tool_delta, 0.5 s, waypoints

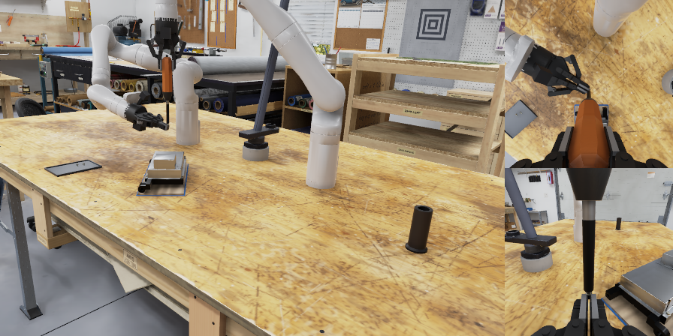R -311 327 1464, 87 23 -43, -44 -1 -90, 2. L -289 107 1454, 0 100 0, 99 0 11, 32. Camera 1203, 1 31 95, 100 -5 0

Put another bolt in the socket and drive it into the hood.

R500500500500502500498 L500500510500500500468
